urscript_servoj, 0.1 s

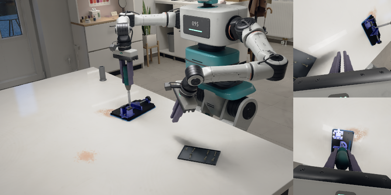R joints 95 26 -91 88 -86 91 47, 493 -105 170, -1 -1 -100, 26 -97 1, 35. L joints 57 61 -61 95 -78 76 13, 465 244 95, 0 -51 -86, -22 -84 49, 11. Torso joints 337. Base. Camera 1173 1240 703, -46 -80 -38, -85 52 -6
servoj([1.6494, 0.4562, -1.5939, 1.5386, -1.4992, 1.5969, 0.8223]) # right
rq_move(185) # right
servoj([0.9963, 1.0701, -1.0640, 1.6506, -1.3615, 1.3297, 0.2347]) # left
rq_move(234) # left
set_torso([0.337])
set_base([0.000, 0.000, 0.0000])

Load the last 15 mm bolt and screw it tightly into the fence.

servoj([1.6509, 0.4571, -1.5922, 1.5415, -1.4985, 1.5978, 0.8243]) # right
rq_move(205) # right
servoj([1.0592, 1.0661, -1.1227, 1.6633, -1.5072, 1.4013, 0.5798]) # left
set_base([0.000, 0.000, -0.0003])
